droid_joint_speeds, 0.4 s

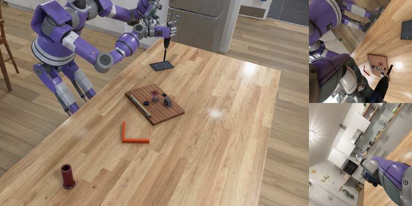R joints 87 -3 -66 92 -19 -51 152, 574 262 1104, 35 94 3, 94 -35 3, 0, tips 66 95 80, 22 46 83, 5 43 80, -11 40 78. L joints 63 55 3 116 109 -93 -131, 469 221 1083, 77 -52 -37, 64 58 51, 0, tips 18 -39 106, 19 -51 108, 7 -45 62, -10 -43 56. Torso joints 383. Base. Camera 1054 -1205 1717, -28 74 -62, 91 41 8

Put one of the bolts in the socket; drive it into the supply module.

[0.03, 0.03, -0.06, -0.01, -0.10, 0.03, 0.19, 1.00, 0.000, 0.000, 0.000, 0.000, 0.000, 0.000, 0.000, 0.000, 0.000, 0.000, 0.000, 0.000, 0.00, 0.00, 0.00, 0.00, 0.00, 0.00, 0.00, 1.00, 0.000, 0.000, 0.000, 0.000, 0.000, 0.000, 0.000, 0.000, 0.000, 0.000, 0.000, 0.000, 0.001, 0.000, 0.000, 0.000]
